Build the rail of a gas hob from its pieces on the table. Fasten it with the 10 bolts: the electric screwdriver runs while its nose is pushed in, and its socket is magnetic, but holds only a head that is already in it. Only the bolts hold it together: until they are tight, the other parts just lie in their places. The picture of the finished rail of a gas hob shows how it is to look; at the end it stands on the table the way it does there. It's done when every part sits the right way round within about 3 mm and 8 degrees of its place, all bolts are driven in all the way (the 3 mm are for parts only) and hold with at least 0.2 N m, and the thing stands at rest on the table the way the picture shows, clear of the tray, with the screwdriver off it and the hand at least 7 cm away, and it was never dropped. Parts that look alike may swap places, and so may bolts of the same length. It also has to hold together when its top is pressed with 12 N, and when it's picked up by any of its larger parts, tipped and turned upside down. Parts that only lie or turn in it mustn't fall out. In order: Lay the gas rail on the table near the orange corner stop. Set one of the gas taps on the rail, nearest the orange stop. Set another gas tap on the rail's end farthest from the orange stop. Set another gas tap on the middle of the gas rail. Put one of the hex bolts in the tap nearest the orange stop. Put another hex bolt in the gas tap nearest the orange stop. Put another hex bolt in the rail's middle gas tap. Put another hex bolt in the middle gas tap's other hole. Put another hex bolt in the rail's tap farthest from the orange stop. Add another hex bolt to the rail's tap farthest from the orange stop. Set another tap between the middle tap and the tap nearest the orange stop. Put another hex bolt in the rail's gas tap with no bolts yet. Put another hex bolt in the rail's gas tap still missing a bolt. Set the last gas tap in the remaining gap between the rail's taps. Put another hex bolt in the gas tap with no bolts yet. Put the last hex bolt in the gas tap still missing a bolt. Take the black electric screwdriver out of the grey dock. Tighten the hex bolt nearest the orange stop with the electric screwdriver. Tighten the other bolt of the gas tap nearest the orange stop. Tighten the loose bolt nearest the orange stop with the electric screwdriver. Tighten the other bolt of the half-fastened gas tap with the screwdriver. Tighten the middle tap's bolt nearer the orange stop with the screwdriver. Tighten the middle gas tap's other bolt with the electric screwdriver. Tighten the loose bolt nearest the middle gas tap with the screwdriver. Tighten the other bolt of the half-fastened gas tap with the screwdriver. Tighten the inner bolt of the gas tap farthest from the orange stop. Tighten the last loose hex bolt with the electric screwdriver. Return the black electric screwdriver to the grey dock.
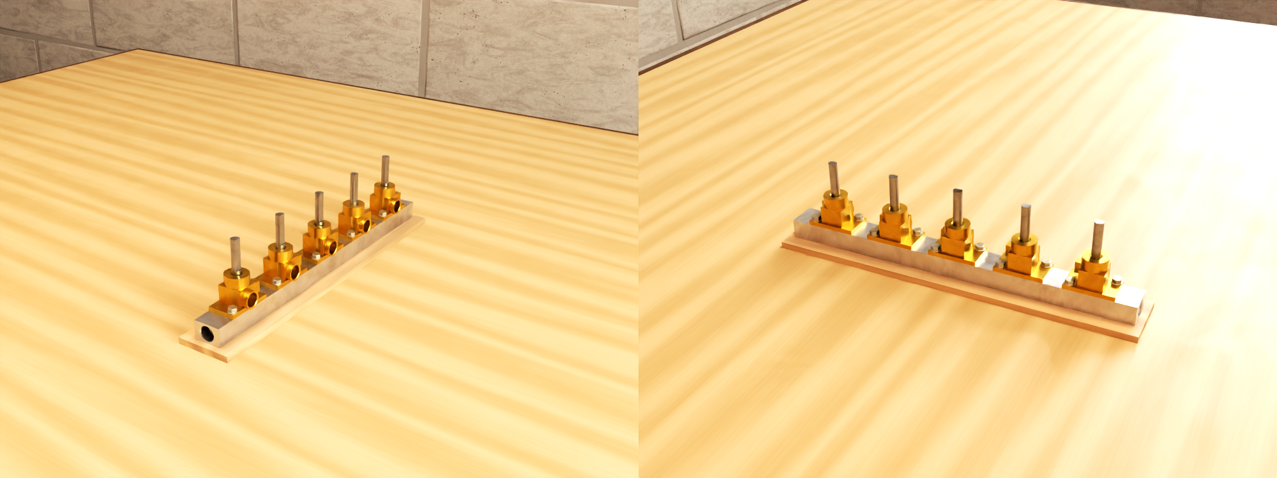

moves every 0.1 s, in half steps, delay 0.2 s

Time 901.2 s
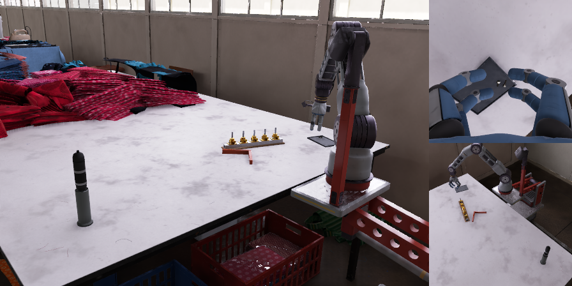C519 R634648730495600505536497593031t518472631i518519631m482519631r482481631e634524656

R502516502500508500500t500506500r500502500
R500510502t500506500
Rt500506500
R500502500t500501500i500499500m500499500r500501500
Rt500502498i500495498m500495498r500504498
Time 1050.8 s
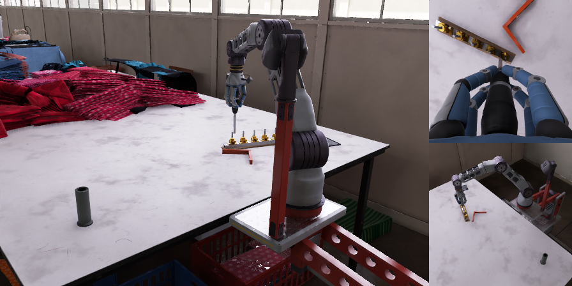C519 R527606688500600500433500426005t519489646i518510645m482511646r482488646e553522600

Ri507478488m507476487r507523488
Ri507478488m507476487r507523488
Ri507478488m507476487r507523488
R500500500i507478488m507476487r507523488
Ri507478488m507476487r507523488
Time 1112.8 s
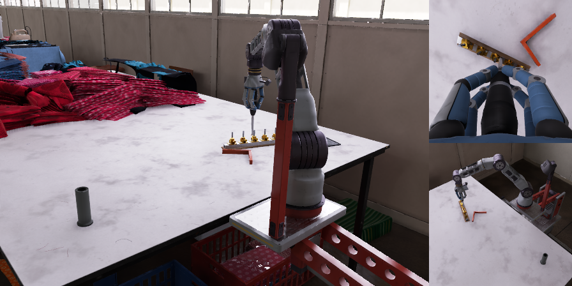C519 R548608692501600500433501426005t519489646i518510645m482511645r482488646e562522602

Ri508478488m508477488r508524487
Ri508478488m508477488r508524487
Ri508478488m508477488r508524487
Ri508478488m508477488r508524487
Ri508478488m508477488r508524487
Ri508478488m508477488r508524487
Ri508478488m508477488r508524487
Ri508478488m508477488r508524487
Ri508478488m508477488r508524487
Ri508478488m508477488r508524487
Ri508478488m508477488r508524487
Ri508478488m508477488r508524487
Ri508478488m508477488r508524487
Ri508478488m508477488r508524487
Ri508478488m508477488r508524487
Ri508478488m508477488r508524487
Ri508478488m508477488r508524487
Ri508478488m508477488r508524487
Ri508478488m508477488r508524487
Ri508478488m508477488r508524487
Ri508478488m508477488r508524487
Ri508478488m508477488r508524487
Ri508478488m508477488r508524487
Ri508478488m508477488r508524487
Ri508478488m508477488r508524487
Ri508478488m508477488r508524487
Ri508478488m508477488r508524487
Ri508478488m508477488r508524487
Ri508478488m508477488r508524487
Ri508478488m508477488r508524487
Ri508478488m508477488r508524487
Ri508478488m508477488r508524487
Ri508478488m508477488r508524487
Ri508478488m508477488r508524487
Ri508478488m508477488r508524487
Ri508478488m508477488r508524487
Ri508478488m508477488r508524487
Ri508478488m508477488r508524487
Ri508478488m508477488r508524487
Ri508478488m508477488r508524487
Ri508478488m508477488r508524487
Ri508478488m508477488r508524487
Ri508478488m508477488r508524487
Ri508478488m508477488r508524487
Ri508478488m508477488r508524487
Ri508478488m508477488r508524487
Ri508478488m508477488r508524487
Ri508478488m508477488r508524487
Ri508478488m508477488r508524487
Ri508478488m508477488r508524487
Ri508478488m508477488r508524487
Ri508478488m508477488r508524487
Ri508478488m508477488r508524487
Ri508478488m508477488r508524487
Ri508478488m508477488r508524487
Ri508478488m508477488r508524487
Ri508478488m508477488r508524487
Ri508478488m508477488r508524487
Ri508478488m508477488r508524487
Ri508478488m508477488r508524487
Ri508478488m508477488r508524487
Ri508478488m508477488r508524487
Ri508478488m508477488r508524487
Ri508478488m508477488r508524487
Ri508478488m508477488r508524487
Ri508478488m508477488r508524487
Ri508478488m508477488r508524487
Ri508478488m508477488r508524487
Ri508478488m508477488r508524487
Ri508478488m508477488r508524487
Ri508478488m508477488r508524487
Ri508478488m508477488r508524487
Ri508478488m508477488r508524487
Ri508478488m508477488r508524487
Ri508478488m508477488r508524487
Ri508478488m508477488r508524487
Ri508478488m508477488r508524487
Ri508478488m508477488r508524487
Ri508478488m508477488r508524487
Ri508478488m508477488r508524487
Ri508478488m508477488r508524487
Ri508478488m508477488r508524487
Ri508478488m508477488r508524487
Ri508478488m508477488r508524487
Ri508478488m508477488r508524487
Ri508478488m508477488r508524487
Ri508478488m508477488r508524487
Ri508478488m508477488r508524487
Ri508478488m508477488r508524487
Ri508478488m508477488r508524487
Ri508478488m508477488r508524487
Ri508478488m508477488r508524487
Ri508478488m508477488r508524487
Ri508478488m508477488r508524487
Ri508478488m508477488r508524487
Ri508478488m508477488r508524487
Ri508478488m508477488r508524487
R500498498i508478488m508477488r508524487
R502502496i508478488m508477488r508524487
R504504494i508478488m508477488r508524487
R506508492i508478488m508477488r508524487
R506508490i508478488m508477488r508524487
R506508492i508478488m508477488r508524487
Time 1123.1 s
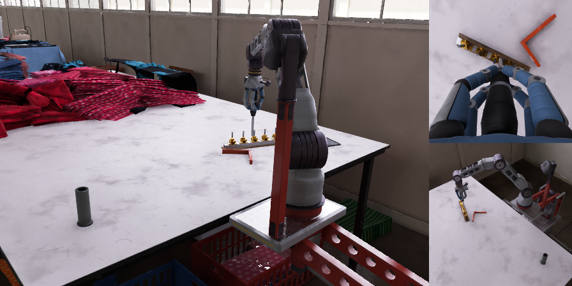C519 R549609691501600500433501426005t519489646i518510645m482511645r482488646e562521601

R506508492i508478488m508477488r508524487
R504510496i508478488m508477488r508524487
R502512498i508478488m508477488r508524487
R500514500i508478488m508477488r508524487
R500512500i508478488m508477488r508524487
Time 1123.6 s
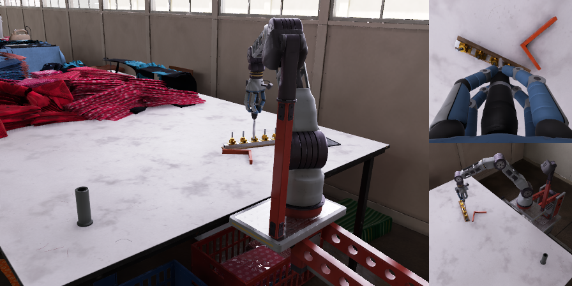C519 R550612690501600500433501426005t519489646i518510645m482511645r482488646e563521600

R498506502i508478488m508477488r508524487
R498500504i508478488m508477488r508524487
R498498504i508478488m508477488r508524487
R498498502i508478488m508477488r508524487
R496498502i508478488m508477488r508524487
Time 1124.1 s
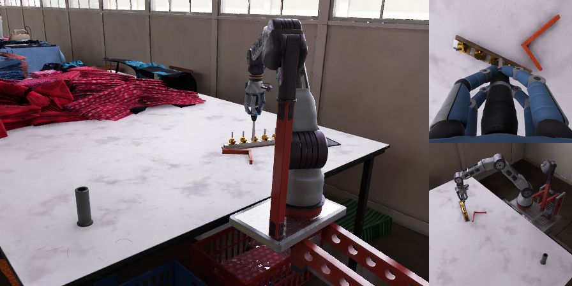C519 R550615690501600500433501426005t519489646i518510645m482511645r482488646e562521601

R496498504i508478488m508477488r508524487
Ri508478488m508477488r508524487
Ri508478488m508477488r508524487
R498496498502500500500i508478488m508477488r508524487
R498494496i508478488m508477488r508524487
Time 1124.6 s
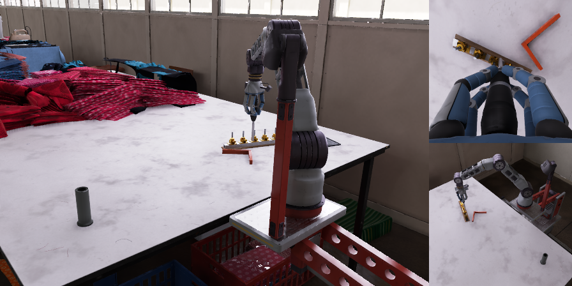C519 R549615691501600500433501426005t519489646i518510645m482511645r482488646e562522602

R500490498i508478488m508477488r508524487
R500488500i508478488m508477488r508524487
R500486502i508478488m508477488r508524487
R498484504i508478488m508477488r508524487
R498484506i508478488m508477488r508524487
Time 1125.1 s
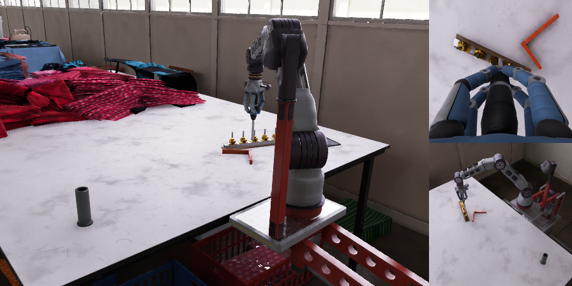C519 R549613691501600501433501426005t519489646i518510645m482511645r482488646e562521601

R496484506i508478488m508477488r508524487
R498484506i508478488m508477488r508524487
R498484504i508478488m508477488r508524487
R500488502i508478488m508477488r508524487
Ri508478488m508477488r508524487
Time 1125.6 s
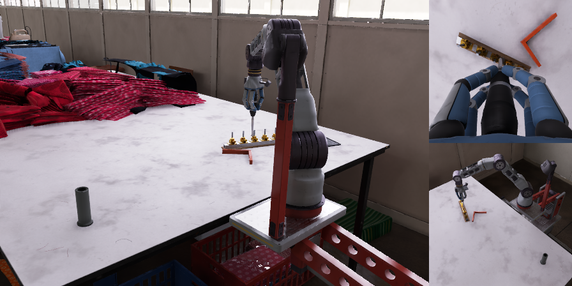C519 R548609692501600501433501426005t519489646i518510645m482511645r482488646e562521601

Ri508478488m508477488r508524487
Ri508478488m508477488r508524487
Ri508478488m508477488r508524487
Ri508478488m508477488r508524487
Ri508478488m508477488r508524487
Ri508478488m508477488r508524487
Ri508478488m508477488r508524487
Ri508478488m508477488r508524487
Ri508478488m508477488r508524487
Ri508478488m508477488r508524487
Ri508478488m508477488r508524487
Ri508478488m508477488r508524487
Ri508478488m508477488r508524487
Ri508478488m508477488r508524487
Ri508478488m508477488r508524487
Ri508478488m508477488r508524487
Ri508478488m508477488r508524487
Ri508478488m508477488r508524487
Ri508478488m508477488r508524487
Ri508478488m508477488r508524487
Ri508478488m508477488r508524487
Ri508478488m508477488r508524487
Ri508478488m508477488r508524487
Ri508478488m508477488r508524487
Ri508478488m508477488r508524487
Ri508478488m508477488r508524487
Ri508478488m508477488r508524487
Ri508478488m508477488r508524487
Ri508478488m508477488r508524487
Ri508478488m508477488r508524487
Ri508478488m508477488r508524487
Ri508478488m508477488r508524487
Ri508478488m508477488r508524487
Ri508478488m508477488r508524487
Ri508478488m508477488r508524487
Ri508478488m508477488r508524487
Ri508478488m508477488r508524487
Ri508478488m508477488r508524487
Ri508478488m508477488r508524487
Ri508478488m508477488r508524487
Ri508478488m508477488r508524487
Ri508478488m508477488r508524487
Ri508478488m508477488r508524487
Ri508478488m508477488r508524487
Ri508478488m508477488r508524487
Ri508478488m508477488r508524487
Ri508478488m508477488r508524487
Ri508478488m508477488r508524487
Ri508478488m508477488r508524487
Ri508478488m508477488r508524487
Ri508478488m508477488r508524487
Ri508478488m508477488r508524487
Ri508478488m508477488r508524487
Ri508478488m508477488r508524487
Ri508478488m508477488r508524487
Ri508478488m508477488r508524487
Ri508478488m508477488r508524487
Ri508478488m508477488r508524487
Ri508478488m508477488r508524487
Ri508478488m508477488r508524487
Ri508478488m508477488r508524487
Ri508478488m508477488r508524487
Ri508478488m508477488r508524487
Ri508478488m508477488r508524487
Ri508478488m508477488r508524487
Ri508478488m508477488r508524487
Ri508478488m508477488r508524487
Ri508478488m508477488r508524487
Ri508478488m508477488r508524487
Ri508478488m508477488r508524487
Ri508478488m508477488r508524487
Ri508478488m508477488r508524487
Ri508478488m508477488r508524487
Ri508478488m508477488r508524487
Ri508478488m508477488r508524487
Ri508478488m508477488r508524487
Ri508478488m508477488r508524487
Ri508478488m508477488r508524487
Ri508478488m508477488r508524487
Ri508478488m508477488r508524487
Ri508478488m508477488r508524487
Ri508478488m508477488r508524487
Ri508478488m508477488r508524487
Ri508478488m508477488r508524487
Ri508478488m508477488r508524487
Ri508478488m508477488r508524487
Ri508478488m508477488r508524487
Ri508478488m508477488r508524487
Ri508478488m508477488r508524487
Ri508478488m508477488r508524487
Ri508478488m508477488r508524487
Ri508478488m508477488r508524487
Ri508478488m508477488r508524487
Ri508478488m508477488r508524487
Ri508478488m508477488r508524487
Ri508478488m508477488r508524487
Ri508478488m508477488r508524487
Ri508478488m508477488r508524487
Ri508478488m508477488r508524487
Ri508478488m508477488r508524487
Ri508478488m508477488r508524487
Ri508478488m508477488r508524487
R500500500i508478488m508477488r508524487
R498504500i508478488m508477488r508524487
R498506498i508478488m508477488r508524487
R500508498502500500500i508478488m508477488r508524487
R500508498i508478488m508477488r508524487
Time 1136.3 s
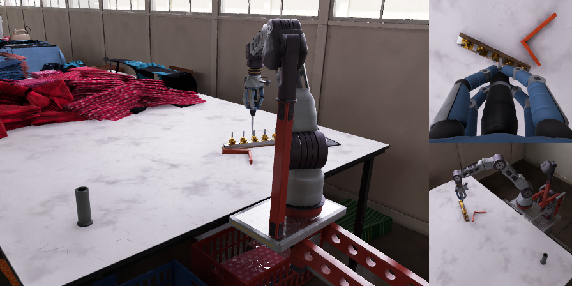C519 R548609692501600501433501426005t519489646i518510645m482511645r482488646e562522601

R500508500i508478488m508477488r508524487
R500506500i508478488m508477488r508524487
R500506500i508478488m508477488r508524487
R500508498i508478488m508477488r508524487
R500508498i508478488m508477488r508524487
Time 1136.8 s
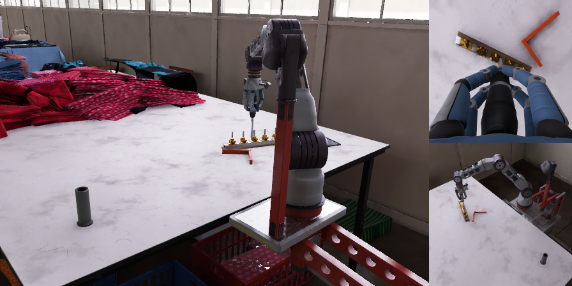C519 R548611692501600502433502426005t519489646i518510645m482511645r482488646e562522601

R500506500i508478488m508477488r508524487
Ri508478488m508477488r508524487
R500500500i508478488m508477488r508524487
Ri508478488m508477488r508524487
Ri508478488m508477488r508524487
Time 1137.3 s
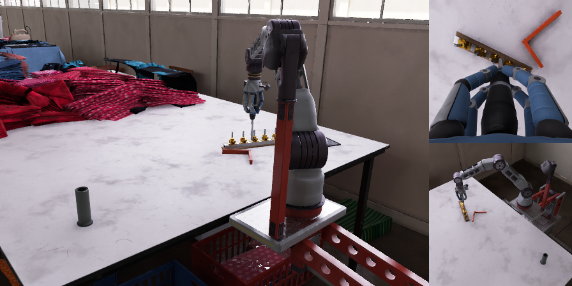C519 R548613692501600502433502426005t519489646i518510645m482511645r482488646e562522602

Ri508478488m508477488r508524487
Ri508478488m508477488r508524487
Ri508478488m508477488r508524487
Ri508478488m508477488r508524487
Ri508478488m508477488r508524487
R498498502i508478488m508477488r508524487
R498498504498500498500i508478488m508477488r508524487
Ri508478488m508477488r508524487
Ri508478488m508477488r508524487
Ri508478488m508477488r508524487
Ri508478488m508477488r508524487
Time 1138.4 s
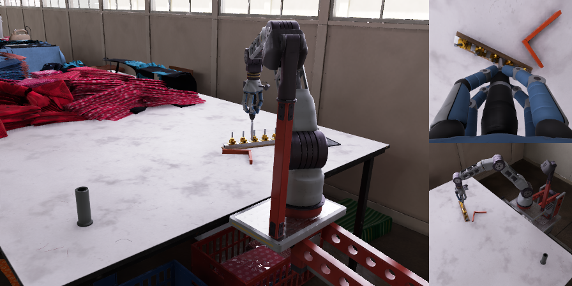C519 R548613692502600501433502426005t519489646i518510645m482511645r482488646e561523603

Ri508478488m508477488r508524487
Ri508478488m508477488r508524487
Ri508478488m508477488r508524487
Ri508478488m508477488r508524487
Ri508478488m508477488r508524487
R500502500i508478488m508477488r508524487
R500504500i508478488m508477488r508524487
R500506500i508478488m508477488r508524487
R500504498i508478488m508477488r508524487
R500504498i508478488m508477488r508524487
R500506500i508478488m508477488r508524487
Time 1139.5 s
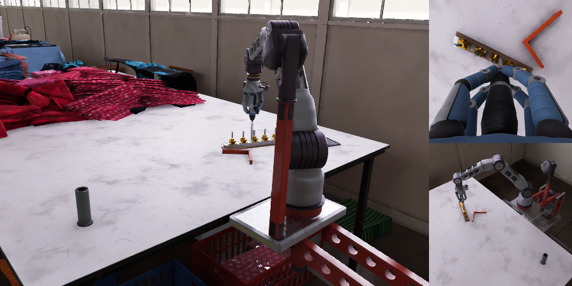C519 R548614692502600501433502426005t519489646i518510645m482511645r482488646e561523603

R500508500i508478488m508477488r508524487
R500510500i508478488m508477488r508524487
R500512498i508478488m508477488r508524487
R500512498i508478488m508477488r508524487
R500512500i508478488m508477488r508524487
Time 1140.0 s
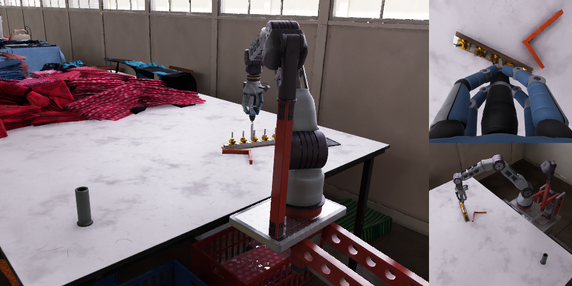C519 R548615692502600501433502426005t519489646i518510645m482510645r482488646e561523603

R500510500i508478488m508477488r508524487
Ri508478488m508477487r508524487
Ri508478488m508477487r508524487
Ri508478488m508477488r508524487
R500508500i508478488m508477488r508524487
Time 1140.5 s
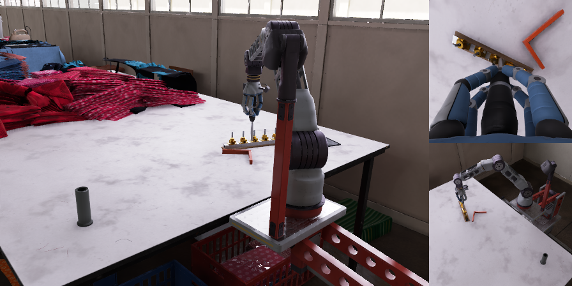C519 R548616692502600501434502425005t519489646i518510645m482510645r482488646e561523603

Ri508478488m508477488r508524487
R500510500i508478488m508477488r508524487
Ri508478488m508477488r508524487
Ri508478488m508477488r508524487
Ri508478488m508477488r508524487
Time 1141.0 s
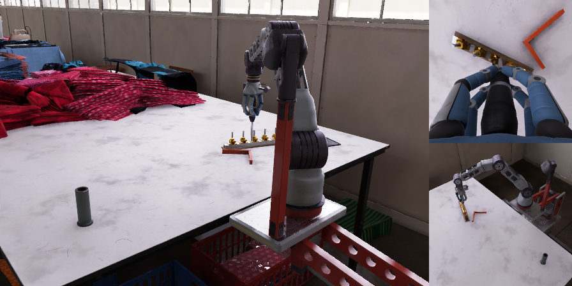C519 R548616692502600501433502426005t519489646i518510645m482510645r482488646e561523603

Ri508478488m508477488r508524487
Ri508478488m508477488r508524487
Ri508478488m508477488r508524487
R500510500i508478488m508477488r508524487
Ri508478488m508477488r508524487
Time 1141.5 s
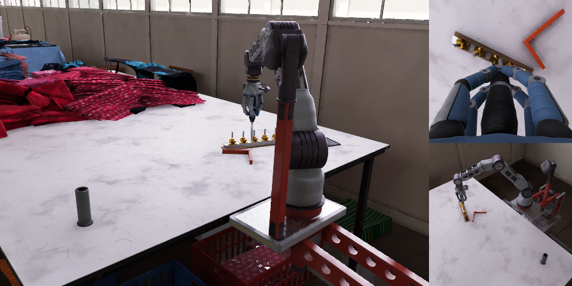C519 R548616692502600501433502426005t519489646i518510645m482510645r482488646e561523603

Ri508478488m508477488r508524487
Ri508478488m508477488r508524487
Ri508478488m508477488r508524487
Ri508478488m508477488r508524487
R500510498i508478488m508477488r508524487
